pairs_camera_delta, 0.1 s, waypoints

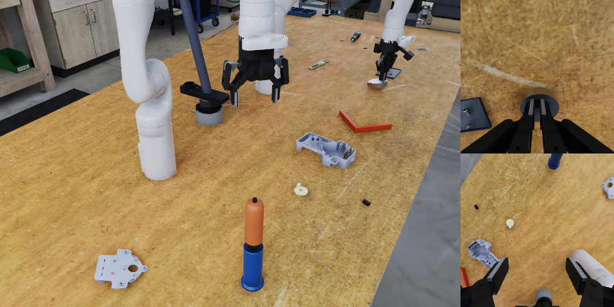R 56 -124 903, 1 83 56, -98 12 -17, 85. L 612 -316 1592, 1 83 56, -73 39 -57, 7. Camera 692, -1 -83 -56

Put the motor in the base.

R: position x=+0 y=+0 z=+0 rotation rx=-0.2 ry=-0.2 rz=-0.2 | L: position x=+1 y=+5 z=+3 rotation rx=+0.0 ry=-0.1 rz=+0.2 grip=-7
